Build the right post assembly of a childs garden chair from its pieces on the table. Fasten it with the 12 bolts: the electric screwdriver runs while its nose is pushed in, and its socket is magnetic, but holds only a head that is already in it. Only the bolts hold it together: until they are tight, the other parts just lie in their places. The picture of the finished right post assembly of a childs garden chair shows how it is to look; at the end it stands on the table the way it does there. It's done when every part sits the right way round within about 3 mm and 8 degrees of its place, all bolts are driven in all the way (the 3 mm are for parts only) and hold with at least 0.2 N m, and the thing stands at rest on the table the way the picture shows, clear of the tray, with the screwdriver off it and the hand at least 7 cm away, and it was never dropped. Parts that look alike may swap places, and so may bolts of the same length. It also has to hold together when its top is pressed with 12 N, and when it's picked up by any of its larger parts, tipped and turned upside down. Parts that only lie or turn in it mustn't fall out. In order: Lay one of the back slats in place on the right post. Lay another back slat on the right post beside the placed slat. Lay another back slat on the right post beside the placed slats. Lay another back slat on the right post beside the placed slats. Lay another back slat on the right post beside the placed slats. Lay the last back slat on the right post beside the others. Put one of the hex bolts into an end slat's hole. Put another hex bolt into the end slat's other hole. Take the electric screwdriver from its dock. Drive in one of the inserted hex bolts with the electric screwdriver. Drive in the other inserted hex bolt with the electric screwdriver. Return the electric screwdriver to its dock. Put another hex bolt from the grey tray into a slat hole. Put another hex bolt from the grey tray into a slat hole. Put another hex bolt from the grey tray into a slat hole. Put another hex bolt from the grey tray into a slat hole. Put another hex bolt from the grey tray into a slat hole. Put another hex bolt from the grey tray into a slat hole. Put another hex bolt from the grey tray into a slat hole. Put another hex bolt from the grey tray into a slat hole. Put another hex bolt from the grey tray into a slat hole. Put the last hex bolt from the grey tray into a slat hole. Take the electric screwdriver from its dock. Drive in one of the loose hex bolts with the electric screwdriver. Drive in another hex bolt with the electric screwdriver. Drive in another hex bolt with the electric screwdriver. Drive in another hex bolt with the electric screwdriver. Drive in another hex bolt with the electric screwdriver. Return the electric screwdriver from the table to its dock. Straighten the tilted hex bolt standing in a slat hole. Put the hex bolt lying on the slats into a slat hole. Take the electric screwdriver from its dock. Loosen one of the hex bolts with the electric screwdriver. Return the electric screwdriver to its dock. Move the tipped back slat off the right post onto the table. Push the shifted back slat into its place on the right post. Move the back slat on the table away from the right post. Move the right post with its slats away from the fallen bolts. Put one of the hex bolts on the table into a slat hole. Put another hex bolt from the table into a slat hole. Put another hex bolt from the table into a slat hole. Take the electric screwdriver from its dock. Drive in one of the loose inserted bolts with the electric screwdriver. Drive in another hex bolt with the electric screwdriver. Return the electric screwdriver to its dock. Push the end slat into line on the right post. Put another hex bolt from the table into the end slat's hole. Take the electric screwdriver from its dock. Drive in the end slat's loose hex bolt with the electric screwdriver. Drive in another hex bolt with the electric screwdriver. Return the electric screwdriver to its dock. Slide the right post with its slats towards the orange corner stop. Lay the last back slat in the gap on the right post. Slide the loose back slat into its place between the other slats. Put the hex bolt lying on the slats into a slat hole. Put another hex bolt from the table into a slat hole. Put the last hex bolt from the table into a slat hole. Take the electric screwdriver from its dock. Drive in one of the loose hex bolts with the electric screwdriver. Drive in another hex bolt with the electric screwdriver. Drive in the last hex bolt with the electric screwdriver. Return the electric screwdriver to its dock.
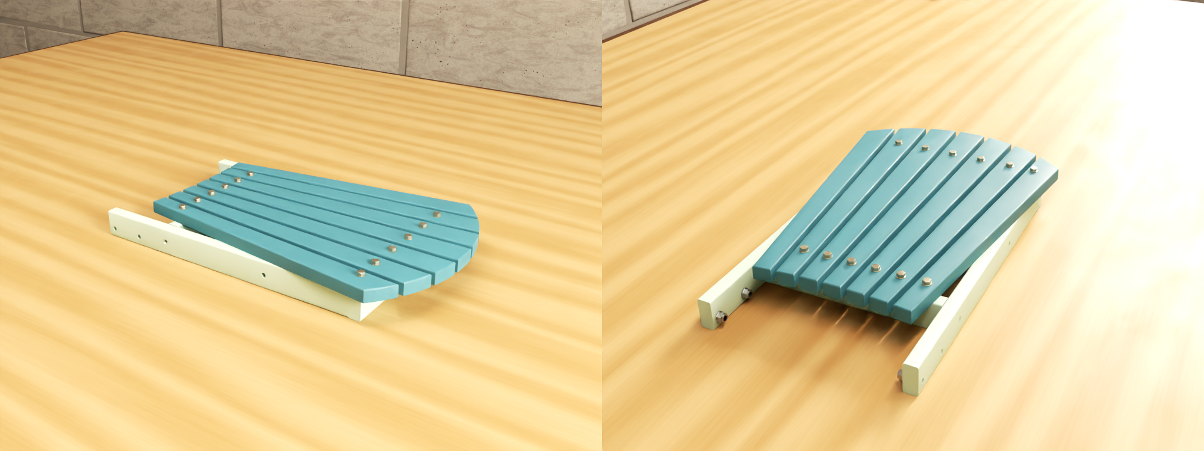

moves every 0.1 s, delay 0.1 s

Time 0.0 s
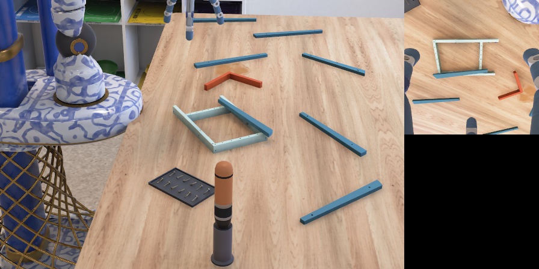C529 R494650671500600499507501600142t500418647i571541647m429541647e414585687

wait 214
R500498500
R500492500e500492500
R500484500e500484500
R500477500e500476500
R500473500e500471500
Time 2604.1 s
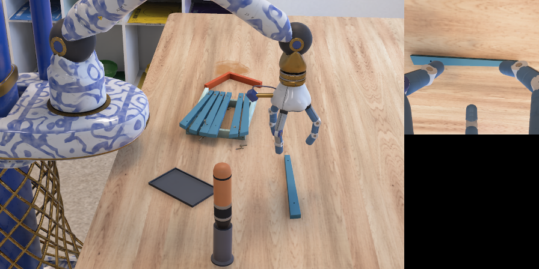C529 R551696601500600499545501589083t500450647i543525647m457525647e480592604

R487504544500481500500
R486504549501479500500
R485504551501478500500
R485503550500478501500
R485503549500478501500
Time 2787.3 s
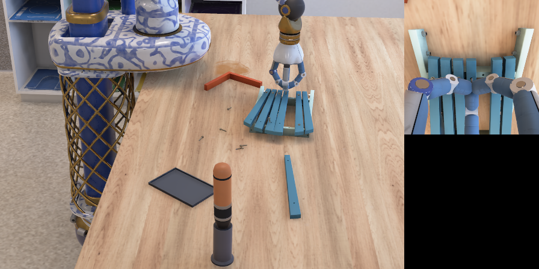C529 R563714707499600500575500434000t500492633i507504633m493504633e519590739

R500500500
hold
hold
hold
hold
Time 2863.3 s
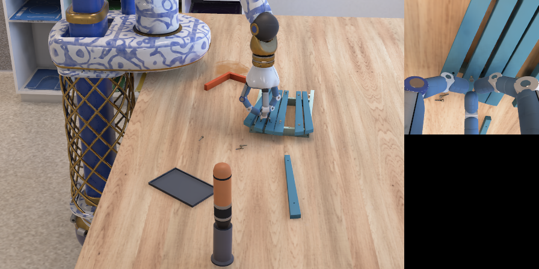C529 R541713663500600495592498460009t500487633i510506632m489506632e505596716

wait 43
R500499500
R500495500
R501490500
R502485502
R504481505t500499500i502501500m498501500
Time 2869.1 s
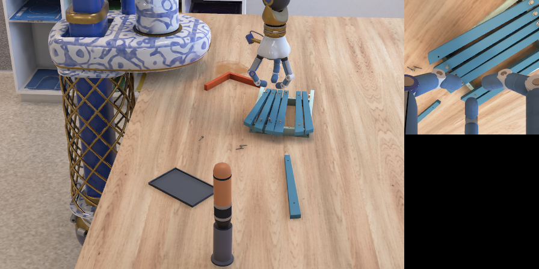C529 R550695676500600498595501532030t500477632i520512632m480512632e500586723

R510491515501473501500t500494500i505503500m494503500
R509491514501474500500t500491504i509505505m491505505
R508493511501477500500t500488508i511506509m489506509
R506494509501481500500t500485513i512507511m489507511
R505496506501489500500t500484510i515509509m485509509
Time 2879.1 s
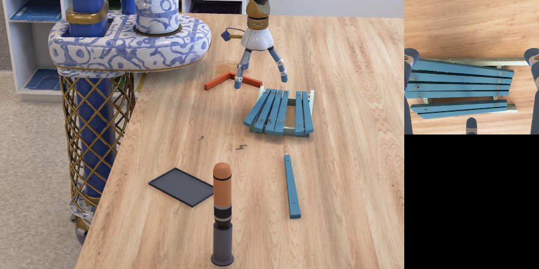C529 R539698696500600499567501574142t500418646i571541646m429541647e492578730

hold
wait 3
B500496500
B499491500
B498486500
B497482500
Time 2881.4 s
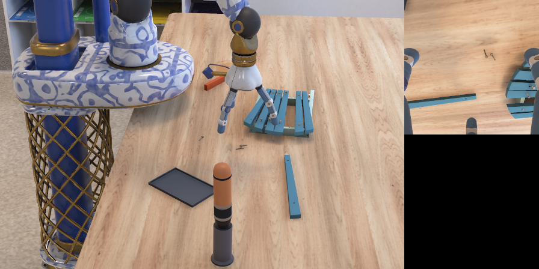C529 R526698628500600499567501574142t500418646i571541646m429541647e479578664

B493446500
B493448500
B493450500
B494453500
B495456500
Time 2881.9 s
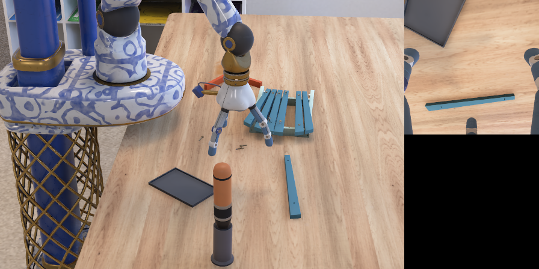C529 R520698601500600499567501574142t500418646i571541646m429541647e473578637

B495459500
B495462501
B496466501
B497471500
B497476500
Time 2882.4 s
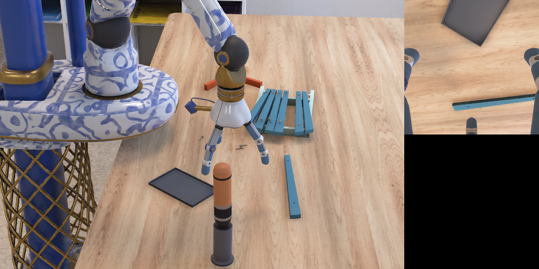C529 R516698580500600499567501575142t500418646i571541646m429541647e469578613

B497481500
B498486500
B499491500
B499495500
hold
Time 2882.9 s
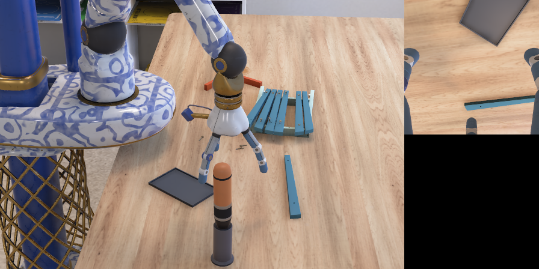C529 R515698574500600499567501575142t500418646i571541646m429541647e467578607

hold
hold
hold
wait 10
R500499500t500503500i498499500m501499500
R500492500500498500500t500506500i495497500m504498500
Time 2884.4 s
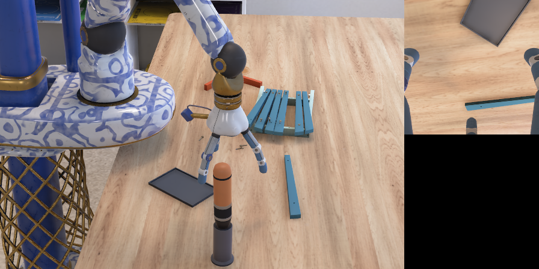C529 R515698574500600499567501575142t500418646i571541646m429541647e467578607

R500482500500496500500t500507500i494497500m505497500
R500471500500493500500t500510500i491495500m509495500
R501464501500491500500t500504502i494497502m505497502
R501457500500490500500t500510502i485491503m514492503
R500452499500489500500t500516503i478487503m522488503
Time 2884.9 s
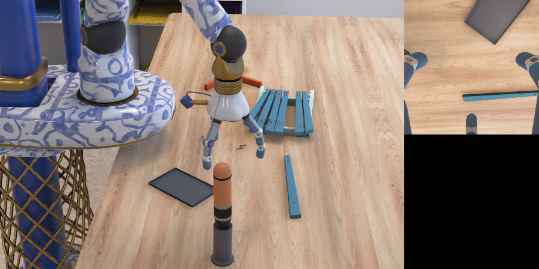C529 R515688574500600499560501580127t500429647i562536647m438536647e463574611

R499449496501488501500t500519501i475485501m525486501
R499449491501487501500t500519499i476486497m524486497
R497460477501487500500t500516497i482490495m518489495
R495473462501487500500t500526493i477487489m523486489
R494487451501488501500t500498498i512507499m489506499
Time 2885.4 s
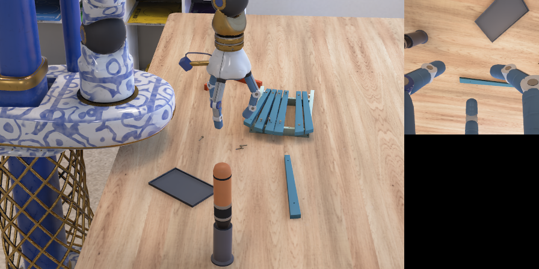C529 R514662568500600499539501592055t500457647i527516646m472516646e456570616

R494496448500488501500t500490500i518510502m483510502
R494502450499492500500t500486502
R494504453499496500500
R495504459
R495503463
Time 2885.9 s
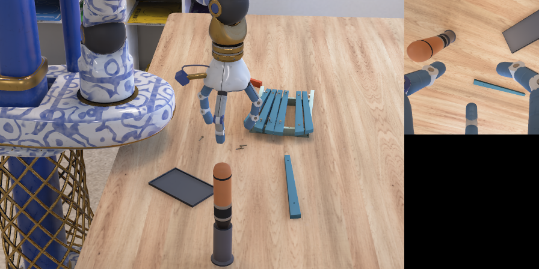C529 R513660543499600500525500597079t500452647i541523646m459524647e460580600

R495502468
R496502472
R498502477
R498502482
R498501489
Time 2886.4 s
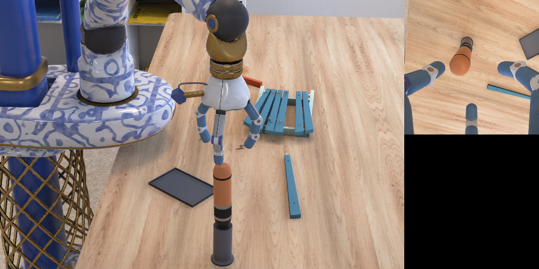C529 R512661529499600500525500597079t500452647i541524646m459524647e462587592

hold
R500500500
hold
hold
R500500500
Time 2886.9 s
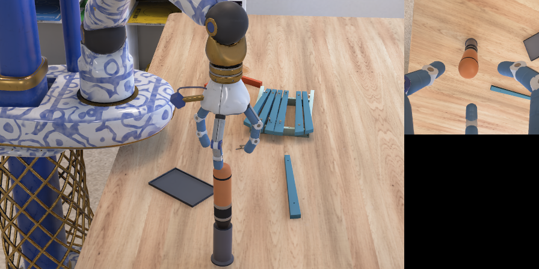C529 R511661526500600499525501597079t500452647i541524646m459524647e463588590

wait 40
R500502499501500500500
R499509495505500502500
R498517493508499504500
R499525496506499503500
R500529500t500504500i497498500m503498500
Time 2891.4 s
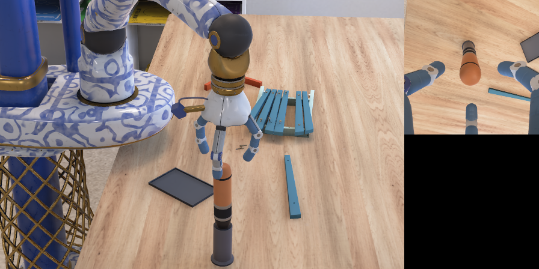C529 R511666524496600507524495597080t500452647i541524646m459524647e465594586

R500530502t500505500i496498500m504498500
R500530501t500508500i493496500m507496500
R501528501t500505500i496498500m504498500
R501523501t500505500i496498500m504497500
R501519501t500501500i499499500m502499500
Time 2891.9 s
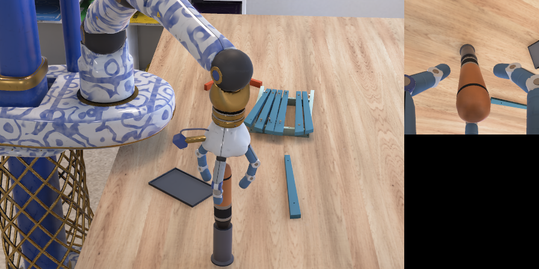C529 R511682525495600507524494597065t500460647i535520646m465520647e467599583

R501517501t500508498i490494498m511494497
R501513501t500517495i479488493m521488493
R501509501t500521493i475486490m525486490
R500505500t500495502i506504502m493504502
Rt500487504i514508505m486508505
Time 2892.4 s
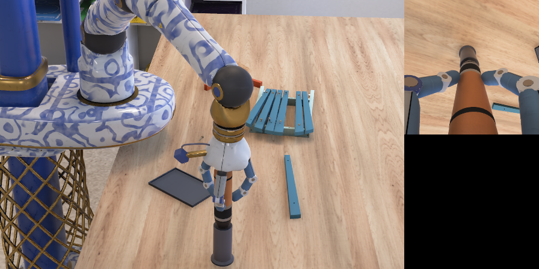C529 R512688525496600507524494597032t500474643i521512642m480511642e467601582

Rt500486504i515509505m483510505
Rt500495501i506504502m493504502
Rt500501500i501500500m499501500
Rt500502500i498499500
R500500500m502499500
R500501500
R500502500
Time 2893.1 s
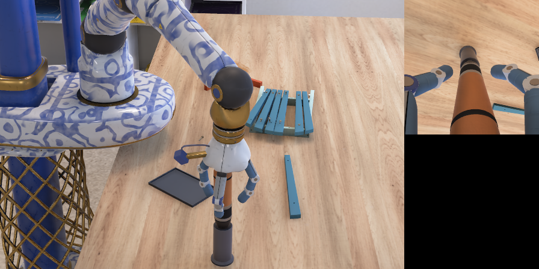C529 R511689525496600507524494597058t500463647i532519647m468519647e467601581

R500503501
R500503501
R500502500
R500502500
R501502500
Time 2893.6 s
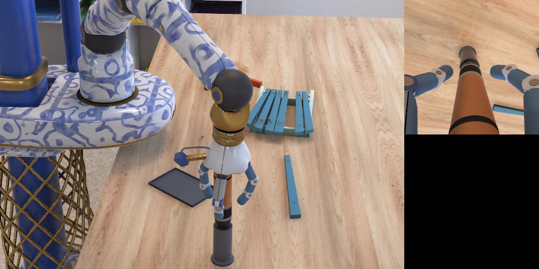C529 R511690525496600507524494597058t500463647i532519647m468519647e467601581

R501503500
R500503500
R500503500
R500500500
hold
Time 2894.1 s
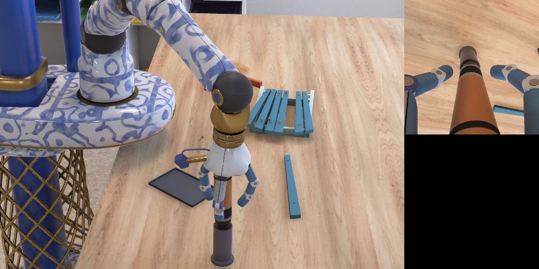C529 R512691525496600507524494597058t500463647i532519647m468519647e467602581

R500500500
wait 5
R500501500
R500502500t500502500i498499500m502499500
Rt500508500i493496500m507496500
Rt500513500i489493500m511494500
Rt500513500i489493500m511493500
Rt500503499i496497499m504497499
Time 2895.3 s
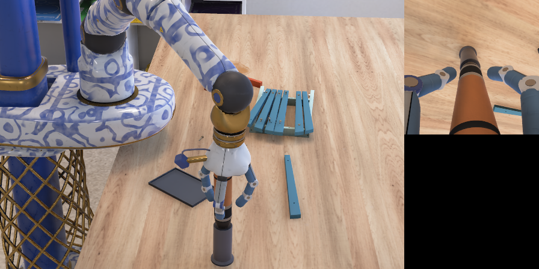C529 R512691525496600507524494597039t500473647i524514647m476514647e468602581

Rt500509496i488494495m511493495
Rt500516492i480489489m519489489
Rt500523489i473485483m525486484
Ri474484483
Rt500522489i474484483
hold
hold
R500501501
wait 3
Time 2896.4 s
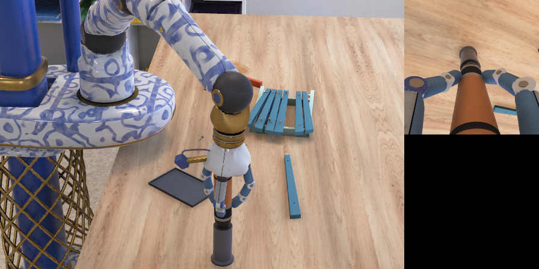C529 R512691525496600507524494597029t500476646i520512646m482510645e467602581

Rm523486485
Ri474483483
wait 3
Ri475483483
hold
R500500500
R500492500
R500481500
R500468500
R499459501
R499451501
R501448502
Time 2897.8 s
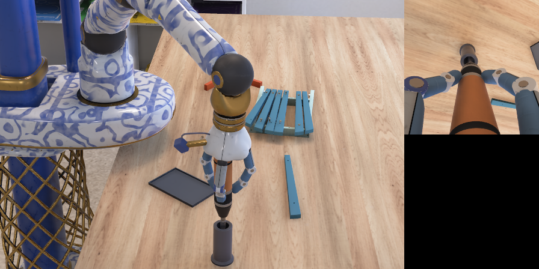C529 R512680525496600507524494597029t500477646i520512646m482510645e467598583

R506457515500497500500
R512471532500493500500
R516485545500490500500i475482483
R519495550499488500500
R520501552499487500500
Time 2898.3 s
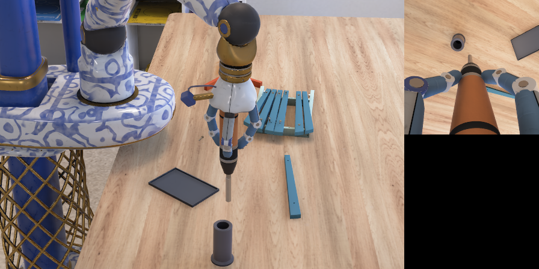C529 R515662536495600506516495599029t500477646i520512646m482510645e465587593

R519502552500488499500
R519501551500488499500
R519502551500487500500
R520502552500487500500
R519501551500487500500
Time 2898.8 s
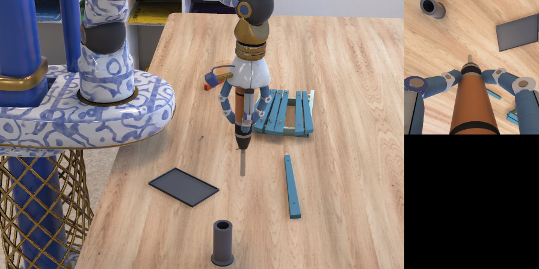C529 R525664566495600503490497599029t500477646i520511646m482510645e464575609

R518501551500488500500
R519502552500488500500
R520502552500487500500
R520501551500487500500
R519501551500488500500
